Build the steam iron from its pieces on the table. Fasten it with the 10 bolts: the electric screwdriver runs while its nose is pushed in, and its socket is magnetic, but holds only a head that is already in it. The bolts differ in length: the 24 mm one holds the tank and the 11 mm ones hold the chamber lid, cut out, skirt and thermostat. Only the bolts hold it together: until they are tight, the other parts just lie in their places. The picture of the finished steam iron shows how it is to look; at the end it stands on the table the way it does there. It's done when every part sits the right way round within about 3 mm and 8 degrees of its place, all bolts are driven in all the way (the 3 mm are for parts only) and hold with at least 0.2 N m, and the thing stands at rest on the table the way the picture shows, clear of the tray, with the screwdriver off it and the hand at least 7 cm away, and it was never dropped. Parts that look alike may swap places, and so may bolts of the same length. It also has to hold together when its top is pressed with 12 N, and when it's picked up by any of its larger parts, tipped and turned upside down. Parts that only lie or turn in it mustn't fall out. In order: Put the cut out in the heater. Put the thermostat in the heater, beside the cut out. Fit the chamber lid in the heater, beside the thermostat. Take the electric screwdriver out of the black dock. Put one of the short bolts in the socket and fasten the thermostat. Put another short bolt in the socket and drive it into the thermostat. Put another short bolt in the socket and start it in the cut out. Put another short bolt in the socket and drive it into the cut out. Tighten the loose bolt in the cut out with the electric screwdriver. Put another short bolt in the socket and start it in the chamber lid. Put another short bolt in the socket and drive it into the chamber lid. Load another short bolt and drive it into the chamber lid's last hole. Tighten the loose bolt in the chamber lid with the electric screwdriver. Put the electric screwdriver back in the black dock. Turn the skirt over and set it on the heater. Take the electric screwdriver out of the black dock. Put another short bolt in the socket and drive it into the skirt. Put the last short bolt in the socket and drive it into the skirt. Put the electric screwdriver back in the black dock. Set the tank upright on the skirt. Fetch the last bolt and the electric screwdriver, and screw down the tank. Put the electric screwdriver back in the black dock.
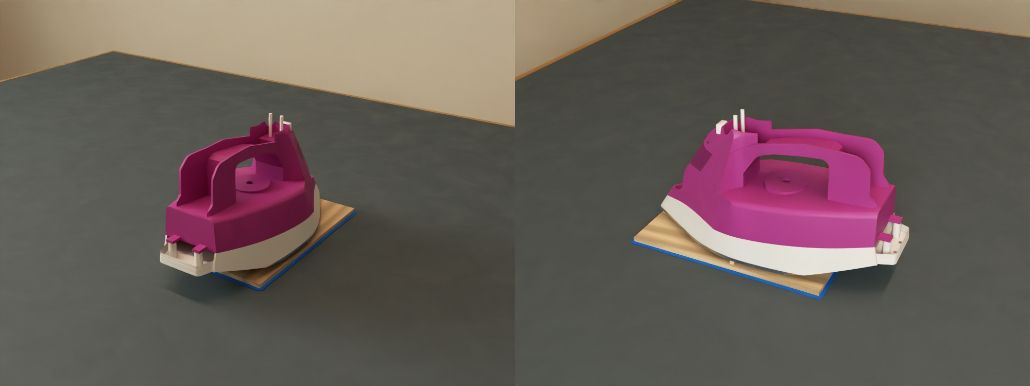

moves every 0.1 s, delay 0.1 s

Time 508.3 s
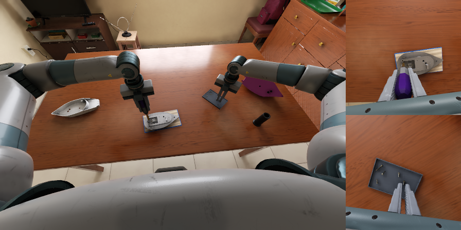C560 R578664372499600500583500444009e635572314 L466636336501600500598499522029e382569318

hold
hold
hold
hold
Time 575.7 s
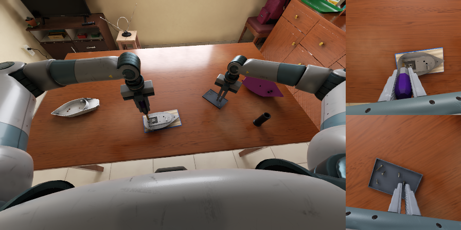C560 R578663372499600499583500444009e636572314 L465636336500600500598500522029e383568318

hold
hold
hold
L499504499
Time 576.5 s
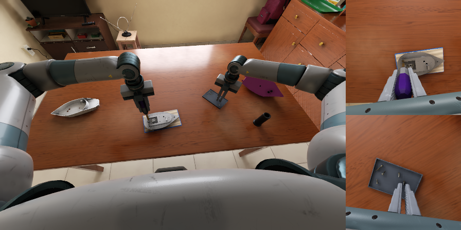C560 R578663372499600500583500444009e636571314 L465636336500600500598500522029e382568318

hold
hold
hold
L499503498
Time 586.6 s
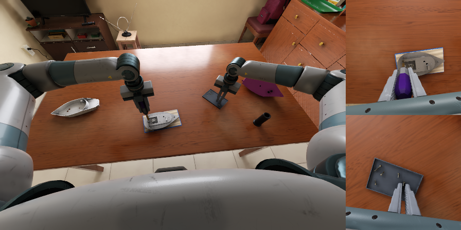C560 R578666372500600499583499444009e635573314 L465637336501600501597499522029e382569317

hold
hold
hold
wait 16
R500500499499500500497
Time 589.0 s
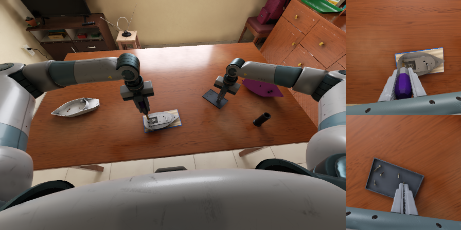C560 R578667372500600499583500444001e635573314 L465637336501600501598499522029e382569317

R500500499500500499506
hold
hold
hold
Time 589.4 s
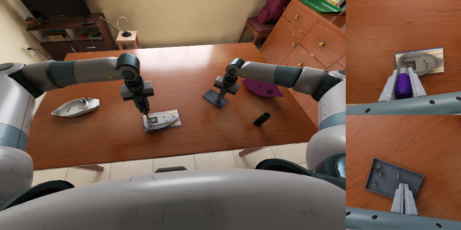C560 R578667372501600499583499444002e635573314 L465637336501600501598499522029e382569317

hold
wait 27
R499495499500500500490 L499498499
R499485499 L499489499
R495474497499494503500 L503477499500501500500
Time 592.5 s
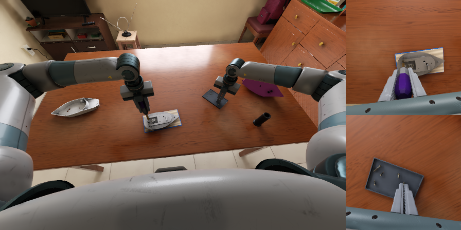C560 R578667371501600499583499444002e635573314 L465636336501600501597499522029e382569317

R489464492498484509500 L509465500500503500500
R481464485498473516500 L521455501500506500500
R473472479499464521500e514491486 L535455503500509500500
R469481477501460525500 L546460505500512500500
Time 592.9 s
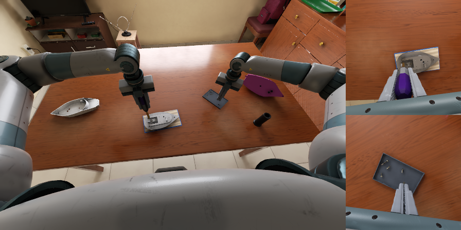C560 R576657369493600497590505457001e638569312 L468627336501600500598499519029e385563320

R468488477504458527500 L554465507500516500500
R470493479507459528500 L557469506500519500500
R472494481510459529500 L560472506500522500500
R473495483512461529500 L560474505501523499500
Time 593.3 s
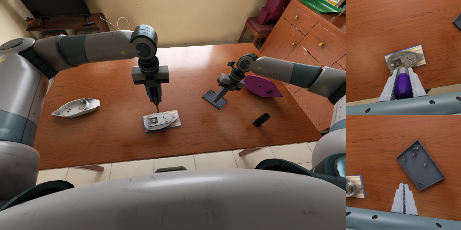C560 R565654362467594491594533503001e642571306 L484616338500600500600500503029e400557329

R474495484515462530500 L560477506501523499500
R475495484518464531500 L560481506501521499500
R476495484521466532500 L561485506500518499500
R476495485523468533500 L560492506500515499500
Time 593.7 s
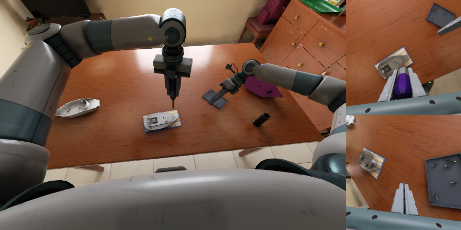C560 R556652357443580484567557547001e644576301 L505609340500600500597500477029e420551335

R476496485525470533500 L556499505501512499500
R474496484527473533500 L544508504501509499500
R472496483529476534500 L527515502
R470496482531479534500 L511518501
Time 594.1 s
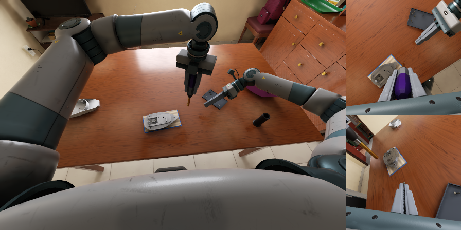C560 R548651352422559479521556580001e643586296 L524608342501600499592499462029e439550337

R467496481533481535500 L502517500501501499500
R464498480532484533500 L499513499
R463500480529488529500 L499510499
R466501483522492522500e479534494
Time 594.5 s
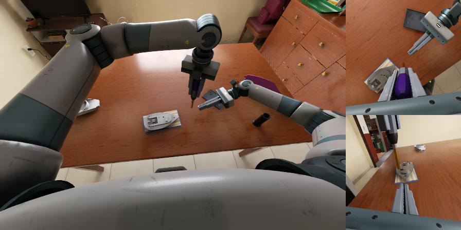C560 R538650346409533476484524596001e639600291 L527614343501600500591499459029e442553337

R472502487513496514500
R479501492 L499499499
R486501495
R492500497501500500500
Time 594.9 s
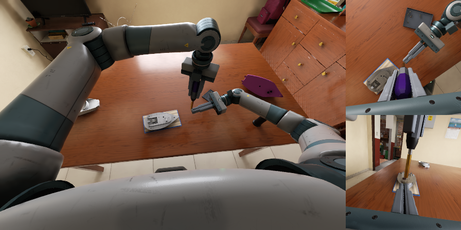C560 R528651342405519475475501597001e633609289 L527616343501600500591499459029e442554337

R496500498
hold
hold
hold
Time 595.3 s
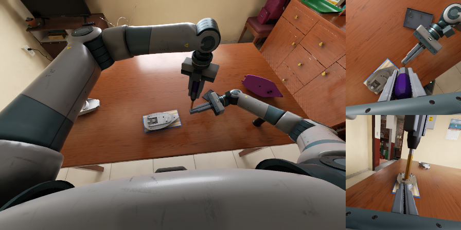C560 R526651341405519475475500597001e633610289 L527616343501600500591499459029e442554337

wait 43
L499499497500500501500
L499502495500500502500
L499504494
L498506495
L498505497501500501500
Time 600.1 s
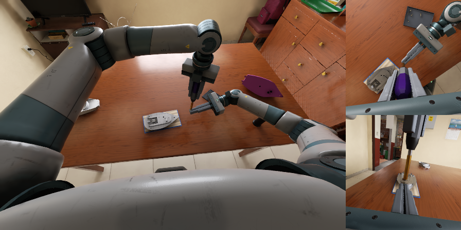C560 R526651341405519475475500597001e633610289 L527617342500600500591500459029e443555337

L498503498
L499501499
L500500499500500500500
L499499499
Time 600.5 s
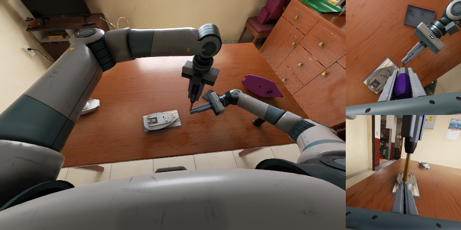C560 R526651341405519475475500597001e633610289 L527618342499600501591501459029e443555337

hold
hold
hold
hold
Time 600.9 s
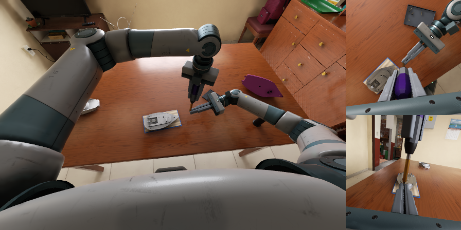C560 R526651341405519475475500597001e633610289 L527619342499600501591501459029e443556337

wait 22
L499499498
L499500499500499500500
L499501499500495500500
L499501499500489500500
L499500499500481500500
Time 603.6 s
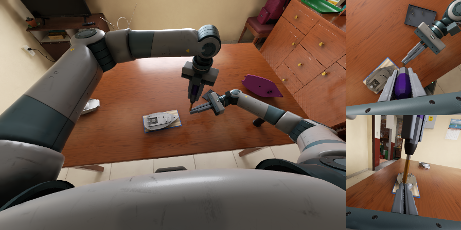C560 R526651341405519475475500597001e633610289 L527619342499600501593501462029e443556337

L499499499501475500500
L499499498501471500500
L499499498501469500500
L499499498500469500500
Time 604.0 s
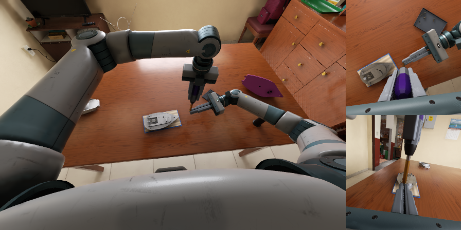C560 R526651341405519475475500597001e633610289 L527620342498600501599502490029e443557337

L499499499500469500500
L499499499500469500500
L499499498500468500500
L498499498500468500500
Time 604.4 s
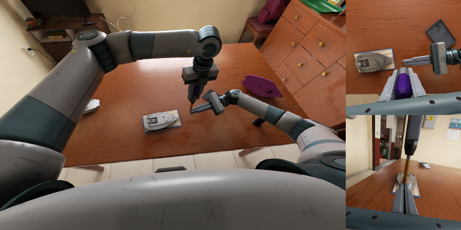C560 R526651341405519475475500597001e633610289 L527620342498600500597502526029e444557337

L498499498500468500500
L498499498500469500500
L499499498500470500500
L499500498500476500500
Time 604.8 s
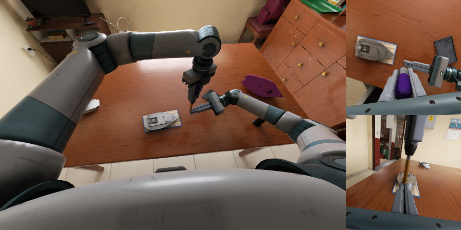C560 R526651341405519475475500597001e633610289 L527620342498600500580502559029e443558337

L500500498500483500500
L499499499500495500500
L499499499499506500500
L499499499499514500500
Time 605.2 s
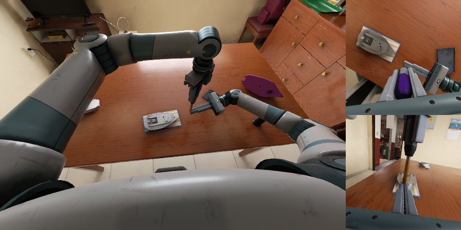C560 R526651341405519475475500597001e632610289 L527620342498600500569501572029e444559337

R499498499 L499499498499517500500
L499499498500513500500
L499499498500508500500
hold
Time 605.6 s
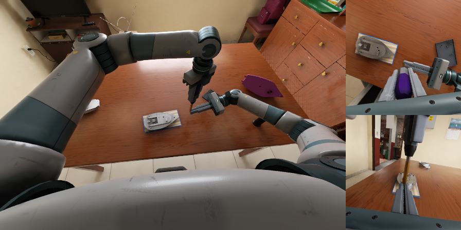C560 R526651341405519475475500597001e633610289 L527620342498600500580502560029e444558337

hold
hold
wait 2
R500498499500500501500
hold
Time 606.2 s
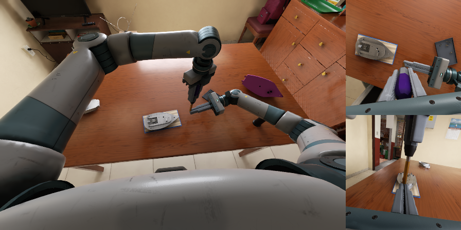C560 R526651341405519475475500597001e633610289 L527620342498600500581502559029e443558337

hold
hold
R499498499
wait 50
R499499499500500500514
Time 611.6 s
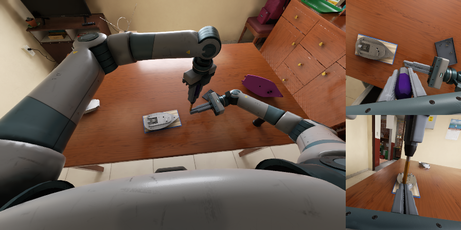C560 R526651341405519475475500597001e632610289 L527620342498600500581502559029e443558337

R499499499500500500508
hold
hold
R500499499
R506500500500500499500 L499491499
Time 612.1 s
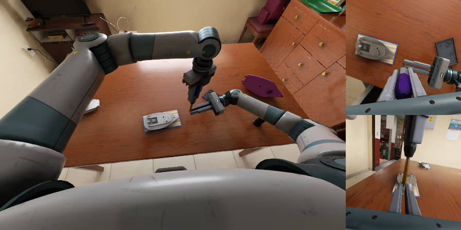C560 R526651341405519475475500597009e632610289 L527621342498600500581502559029e444558337

R514503503498500498500 L499483499
R525505509492503491500 L488476498500503499500
R534506515484505483500 L473475495500507499500
R538504520477509474500 L455484494500513499500
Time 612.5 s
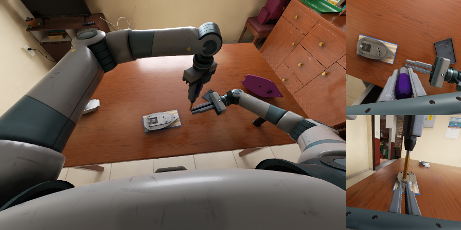C560 R530652343405521475475503597009e633609289 L526617342498600500581502558029e443556337

R536502522472512469500 L444497493500520500500
R532501522471516467500 L440511493499523500500
R529501521471519466500 L441521493499524500500
R526501519472522466500 L450528494499520500500
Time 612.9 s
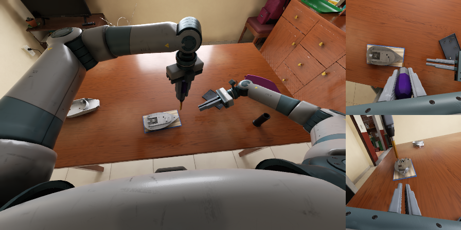C560 R542654350413543477494537593009e639596294 L510614340499600501591500541029e426555336

R525500518474525467500 L462532495500515500500
R523500517476528467500 L477529496500509500500
R523500517478530468500 L489524497500505500500
R523500517480532468500 L496516498
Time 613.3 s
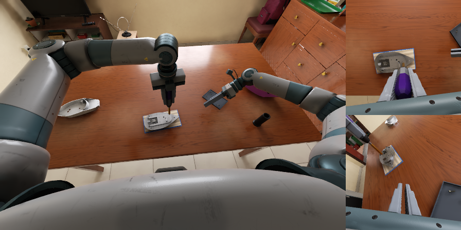C560 R551654356428567481536558573009e643584299 L496625339500600501597500523029e412562332

R523500517482533469500 L499509499
R523499518484535470500e492475521 L499504499
R523499518486537470500
R525498520489539471500
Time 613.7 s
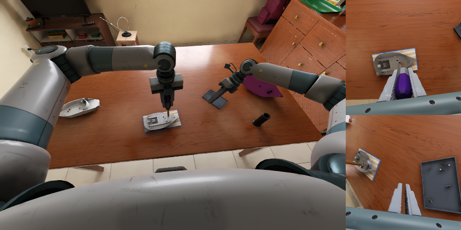C560 R559655362450586487577551538009e642575305 L495630339500600500598500521029e411565331

R526499522492540471500
R529501526495540473500
R532504529498540473500
R530510527500537477500
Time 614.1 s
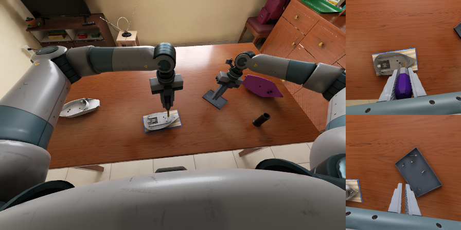C560 R568655370476597493597523493009e638569311 L495630339500600501598500521029e411565331

R524517521502531481500
R515520513502521487500
R507520506
R502514501501504497500
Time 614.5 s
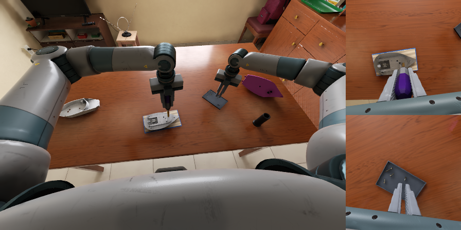C560 R577660378497600498590501457009e633569317 L495630339500600501598500521029e411565331

R500510499
hold
hold
R499499499
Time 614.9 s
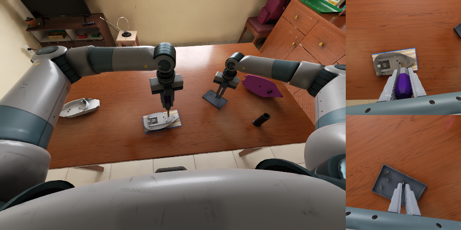C560 R578665378500600499589499454009e631571318 L495630339500600501598500521029e411565331

hold
hold
hold
hold
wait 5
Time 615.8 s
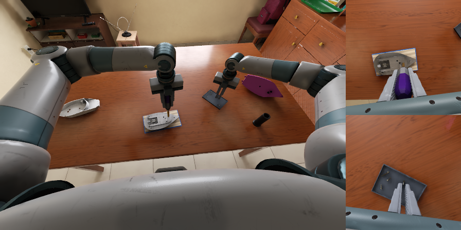C560 R578665378500600499589500454009e631571317 L495630339500600501598500521029e411565331

hold
hold
hold
hold
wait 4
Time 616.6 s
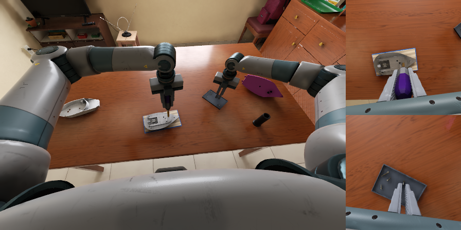C560 R578665378500600499589500454009e631571317 L495630339500600501598500521029e411565331

hold
hold
hold
hold
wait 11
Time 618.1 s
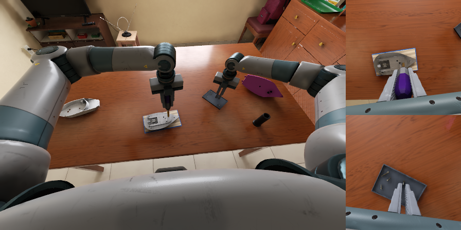C560 R578665378500600499589500454009e631571317 L495630339500600501598500521029e411565331

hold
hold
hold
hold
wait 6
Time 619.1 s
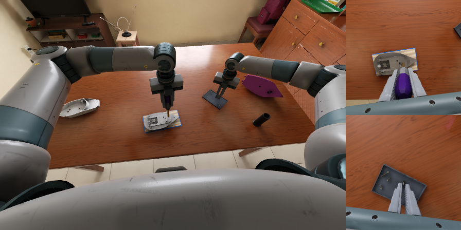C560 R578665378500600499589500454009e631571317 L495630339500600501598500521029e411565331

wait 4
L499500499
L500502499
L500503499
L500502499
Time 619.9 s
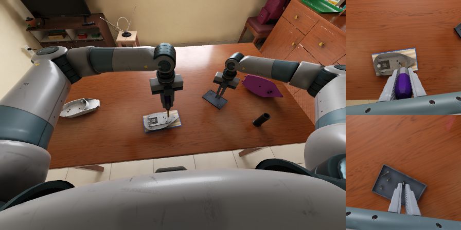C560 R578665378500600499589500454009e631571318 L495631339500600500598500521029e411565331

L500501499
hold
hold
hold
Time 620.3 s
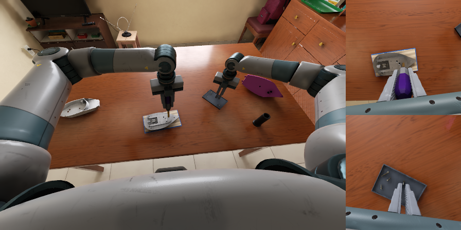C560 R578665378500600499589500454009e631571317 L496632339500600501598500521029e411566331

hold
hold
hold
hold
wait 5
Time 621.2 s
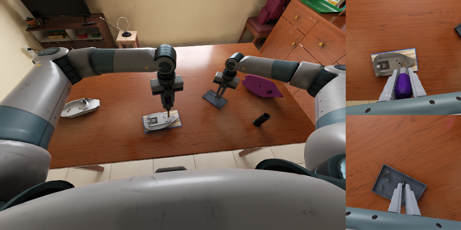C560 R578665378500600499589500454009e631571317 L496632339500600501598500521029e411566331

hold
hold
hold
hold
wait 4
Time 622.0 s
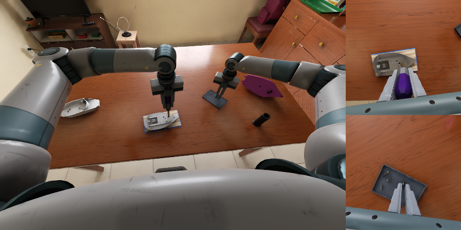C560 R578665378500600499589500454009e631571317 L496632339500600501598500521029e411566331

hold
L499499499
L499500499
L499501499
hold
L500501499
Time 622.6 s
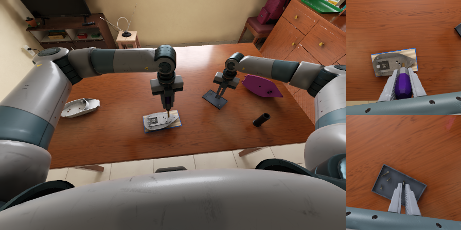C560 R578665378500600499589500454009e631571317 L496632339500600501598500521029e411566331

hold
hold
hold
hold
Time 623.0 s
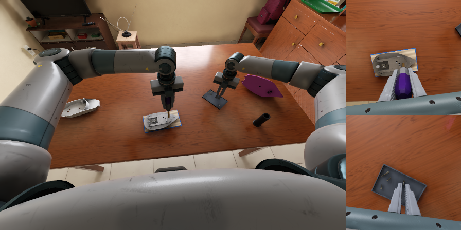C560 R578665378500600499589500454009e631571317 L496633339500600501598500521029e412566331

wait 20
L499500499
hold
L499501499
L499501499
hold
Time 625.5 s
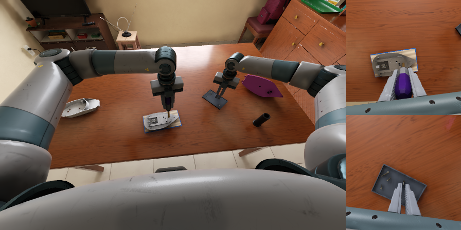C560 R578665378500600499589500454009e631571317 L496633339500600501598500521029e412567331

L499500499
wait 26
L500499499
L500499500
hold
hold
